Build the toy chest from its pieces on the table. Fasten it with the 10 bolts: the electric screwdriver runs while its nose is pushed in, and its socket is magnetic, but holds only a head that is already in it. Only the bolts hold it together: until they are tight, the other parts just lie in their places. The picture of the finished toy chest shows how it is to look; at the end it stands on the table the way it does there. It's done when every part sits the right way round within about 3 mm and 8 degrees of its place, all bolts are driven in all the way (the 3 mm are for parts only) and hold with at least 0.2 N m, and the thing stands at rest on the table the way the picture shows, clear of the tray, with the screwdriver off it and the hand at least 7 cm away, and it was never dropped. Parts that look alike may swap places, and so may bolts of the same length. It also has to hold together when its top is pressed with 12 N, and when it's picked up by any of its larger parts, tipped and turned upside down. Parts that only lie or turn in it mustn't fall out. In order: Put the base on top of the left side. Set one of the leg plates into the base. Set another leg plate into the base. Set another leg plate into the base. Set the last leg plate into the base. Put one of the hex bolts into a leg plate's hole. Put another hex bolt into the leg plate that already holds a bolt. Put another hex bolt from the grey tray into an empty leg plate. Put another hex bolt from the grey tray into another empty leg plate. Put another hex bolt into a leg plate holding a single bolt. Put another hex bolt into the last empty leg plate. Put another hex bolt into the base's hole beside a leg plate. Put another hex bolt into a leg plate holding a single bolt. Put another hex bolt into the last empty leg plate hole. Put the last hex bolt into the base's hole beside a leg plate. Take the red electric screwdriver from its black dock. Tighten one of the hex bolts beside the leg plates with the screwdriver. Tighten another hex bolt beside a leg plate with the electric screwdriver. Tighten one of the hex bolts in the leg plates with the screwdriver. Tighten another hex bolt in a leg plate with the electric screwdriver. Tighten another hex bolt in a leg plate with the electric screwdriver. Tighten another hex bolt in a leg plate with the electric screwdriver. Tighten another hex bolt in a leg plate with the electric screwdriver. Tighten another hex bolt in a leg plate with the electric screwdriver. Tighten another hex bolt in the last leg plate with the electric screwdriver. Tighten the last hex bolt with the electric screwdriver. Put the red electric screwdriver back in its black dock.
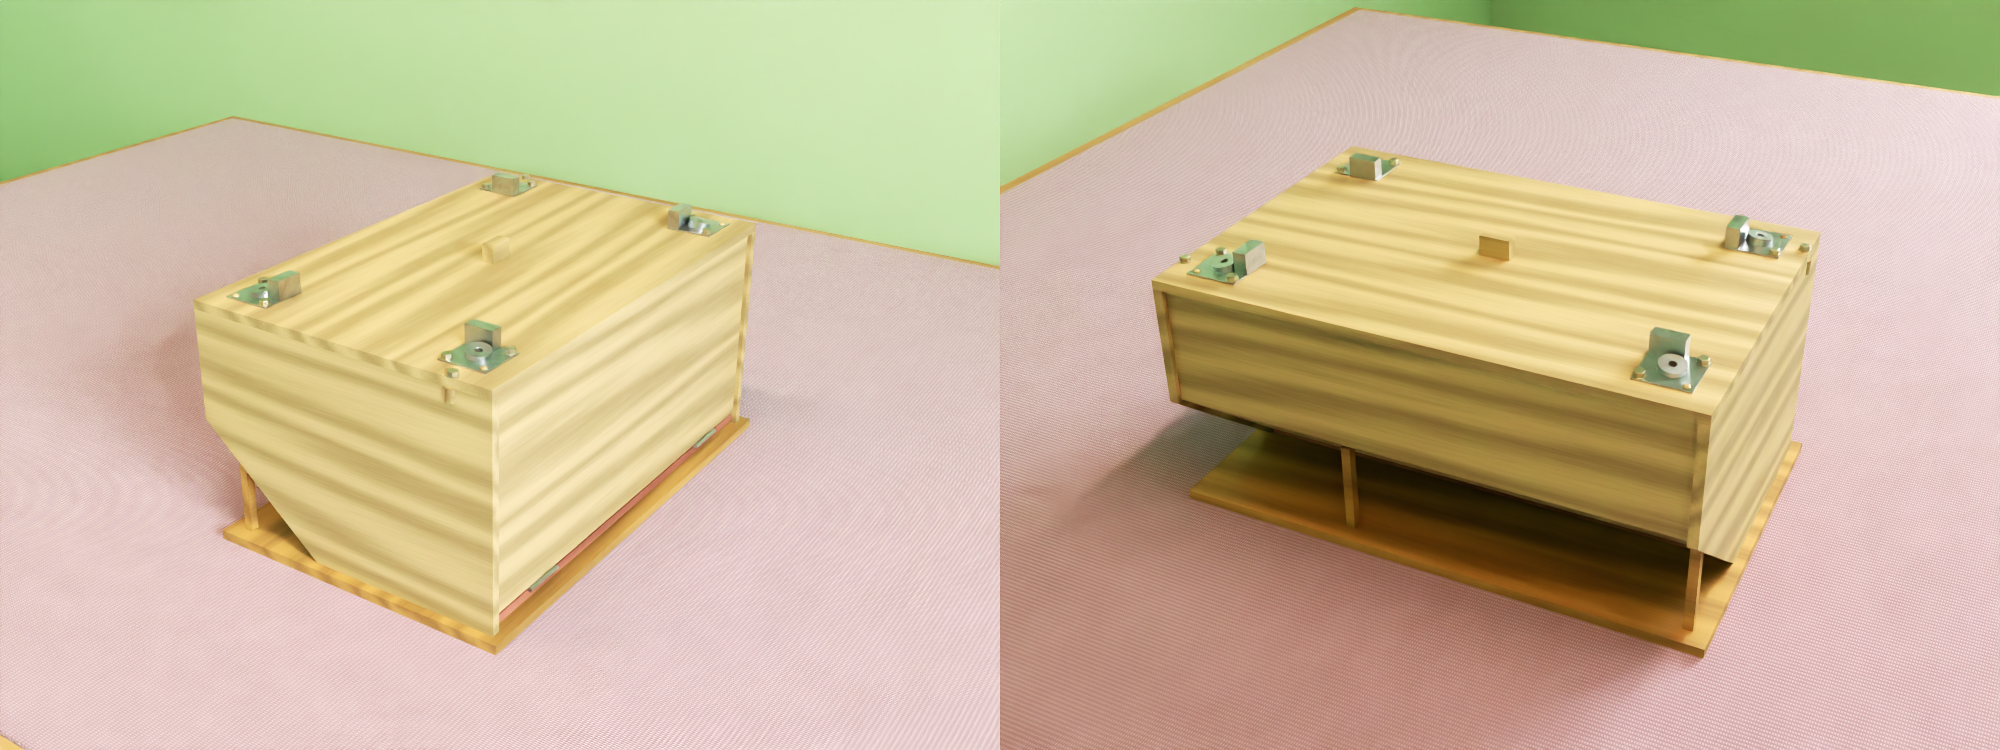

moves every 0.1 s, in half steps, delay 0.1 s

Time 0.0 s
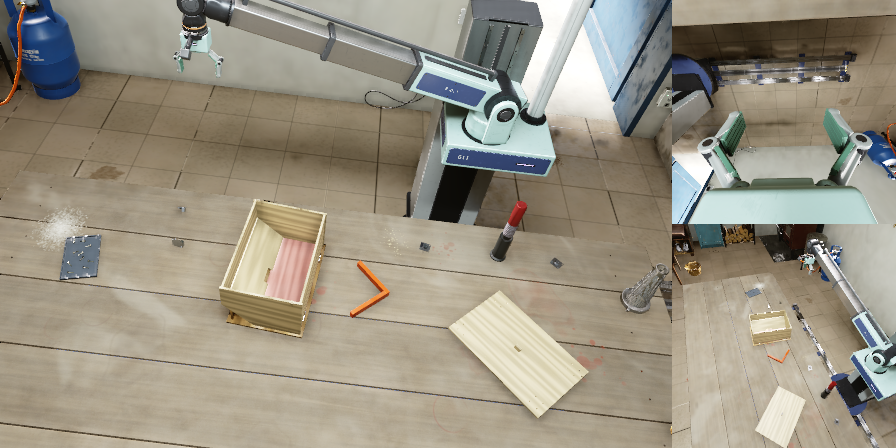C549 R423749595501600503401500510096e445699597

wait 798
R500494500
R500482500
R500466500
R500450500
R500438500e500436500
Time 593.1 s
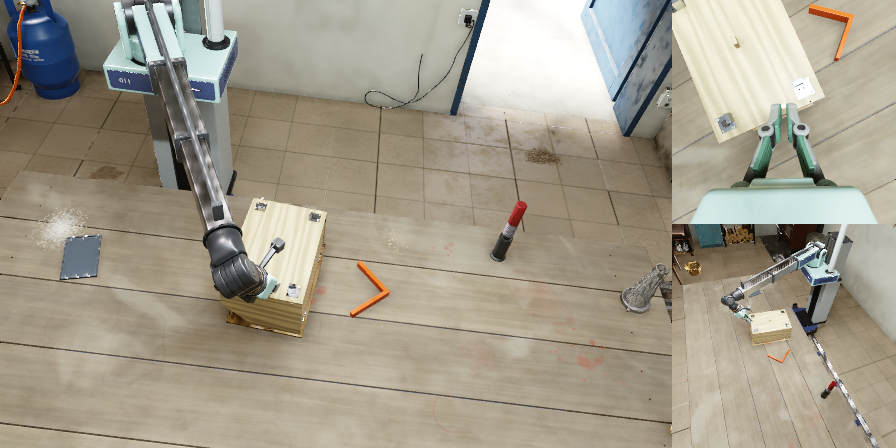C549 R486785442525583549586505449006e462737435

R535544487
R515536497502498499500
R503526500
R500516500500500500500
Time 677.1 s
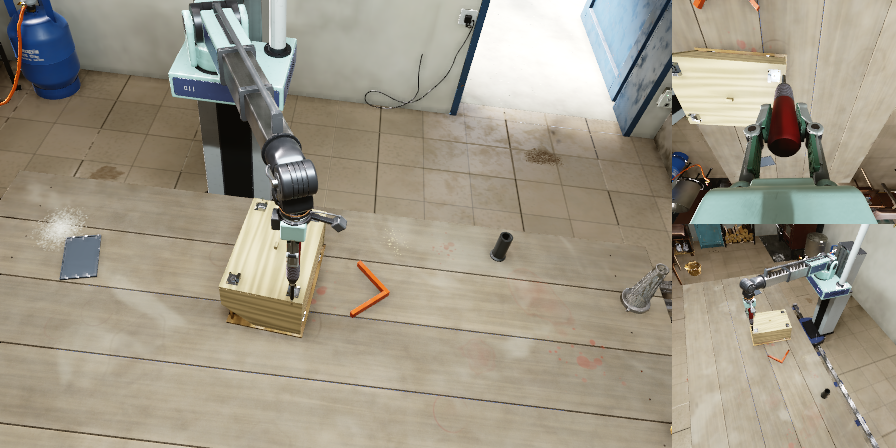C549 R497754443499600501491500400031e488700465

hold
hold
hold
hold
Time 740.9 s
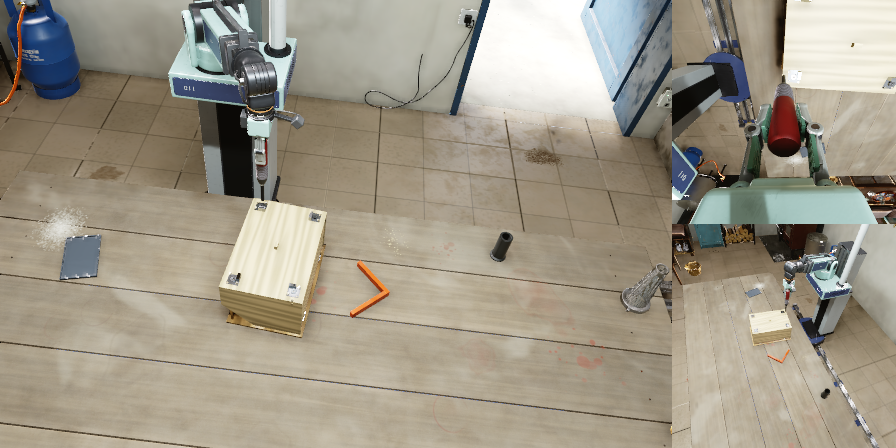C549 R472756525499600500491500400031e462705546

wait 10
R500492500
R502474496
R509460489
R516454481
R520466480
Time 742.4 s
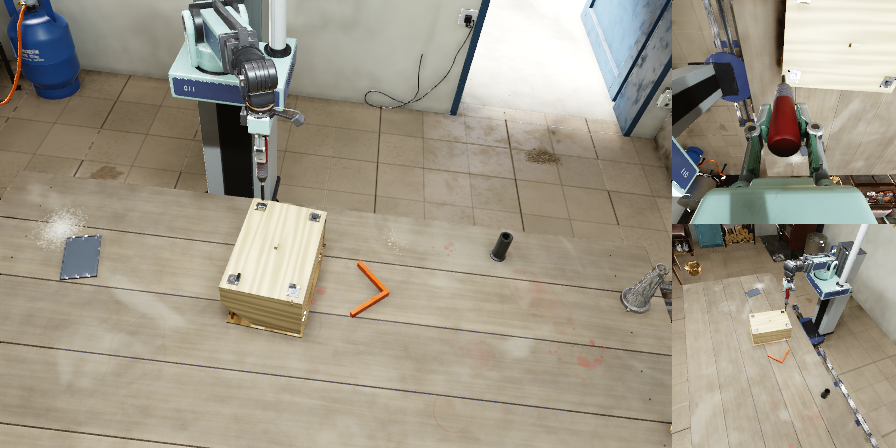C549 R472753524499600501491500400031e463702545

R519484482
R513500488
R507508493
R503508498
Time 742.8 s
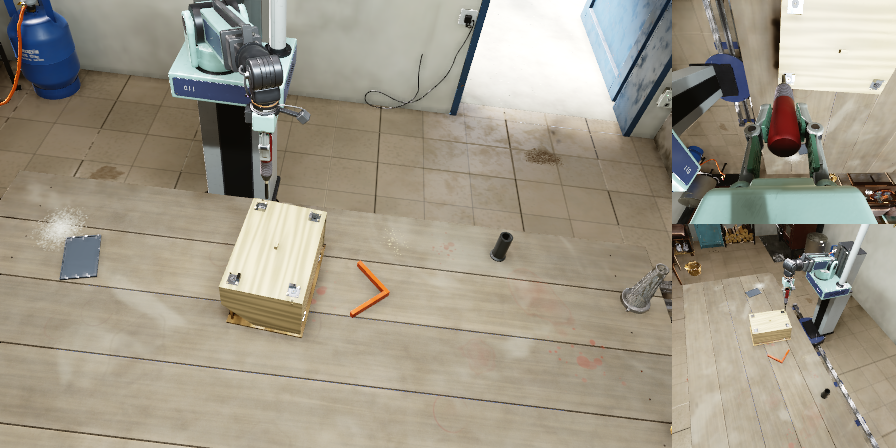C549 R475750521498600501491500400031e466699541

R500506500
R498502501
hold
hold
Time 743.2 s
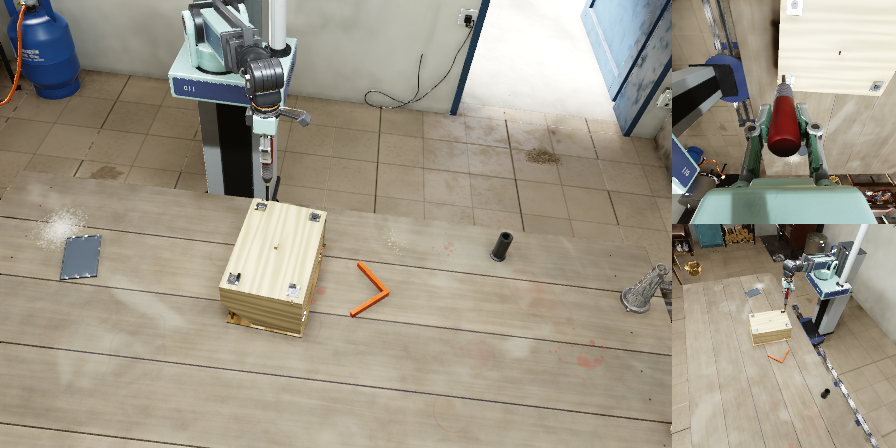C549 R476751521499600501491500400031e466700542

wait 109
R500500500
R498504501
R496506501
R494508502
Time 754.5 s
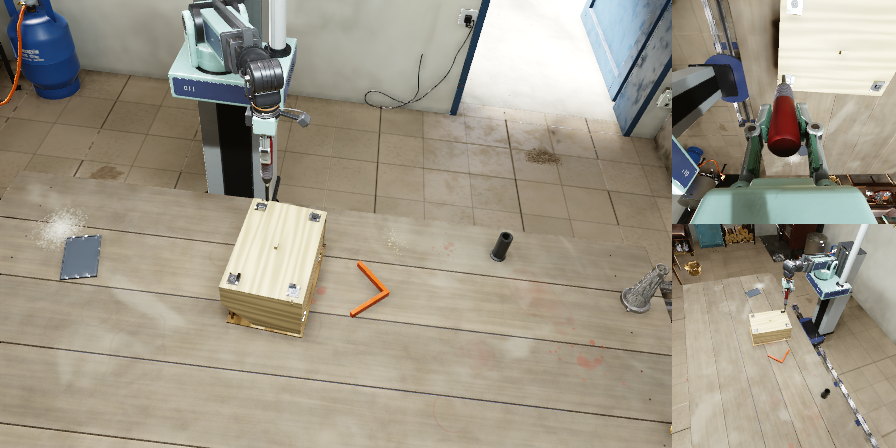C549 R475752521499600501491500400031e466700542

R496508501
R498508501
hold
R502502499
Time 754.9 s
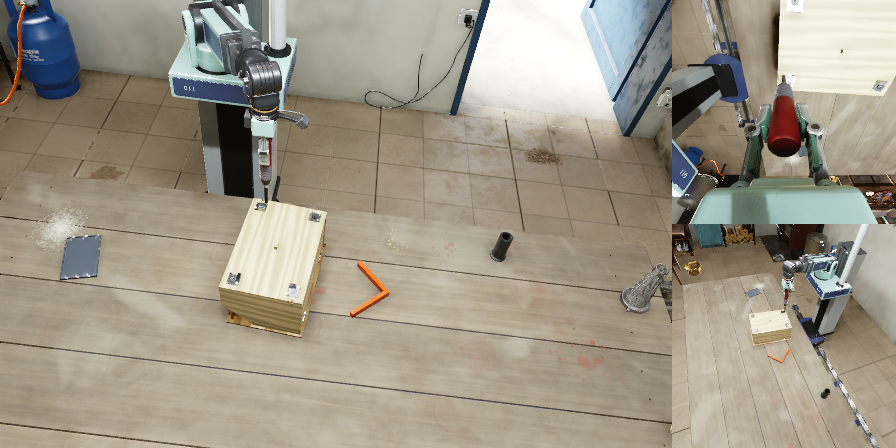C549 R475753521499600501491500400031e465702542

R500502500
R501506502
R501510502
R501514502
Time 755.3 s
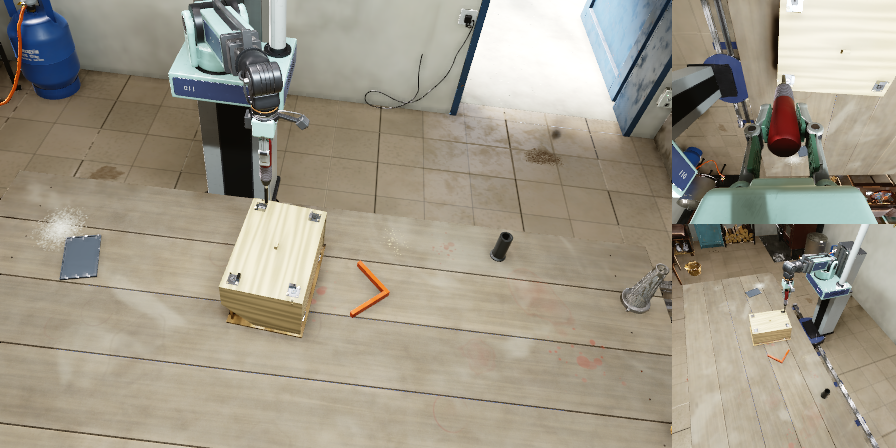C549 R475754521498600500491500400031e465702542

R500516500
R500514500
hold
R500498500
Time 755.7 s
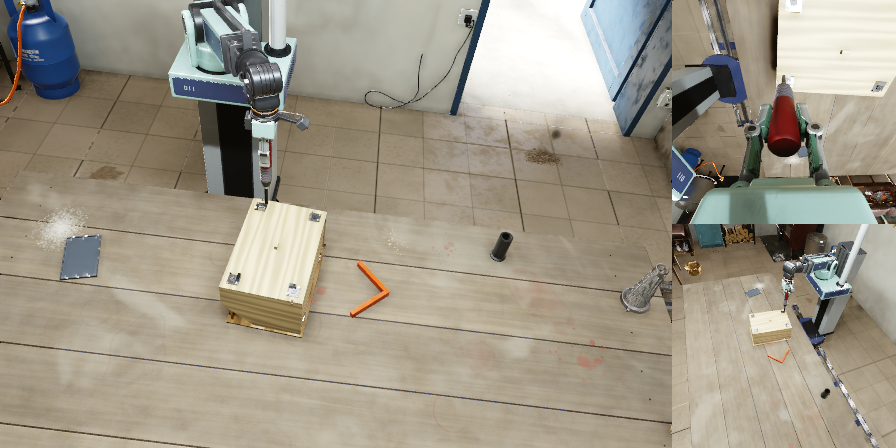C549 R475754521498600499491499400031e465703542

hold
hold
R501502502
hold
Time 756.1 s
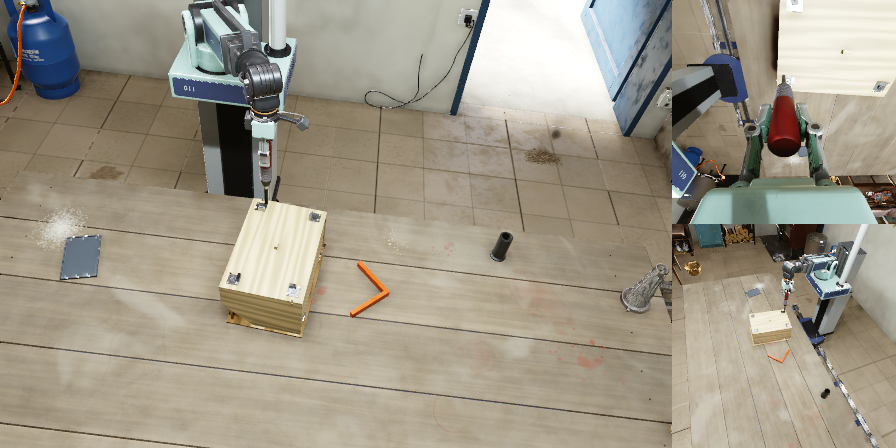C549 R475754521498600501491500400031e465703542

hold
hold
hold
hold
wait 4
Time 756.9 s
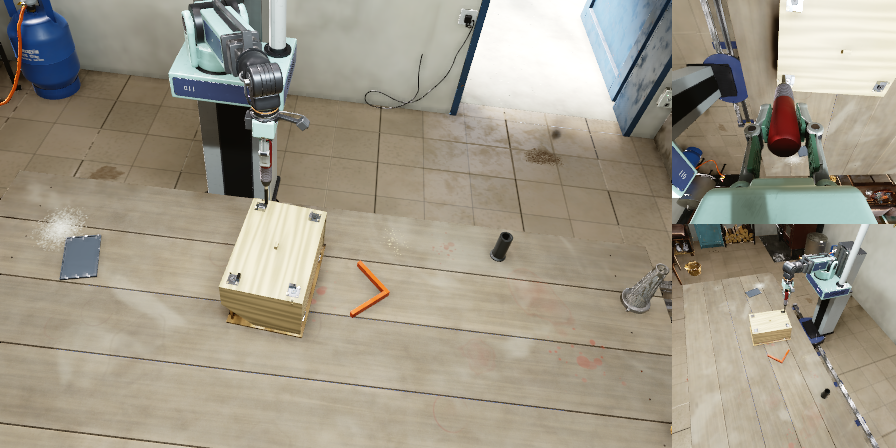C549 R475754521498600500491500400031e465703542

hold
hold
hold
hold
hold
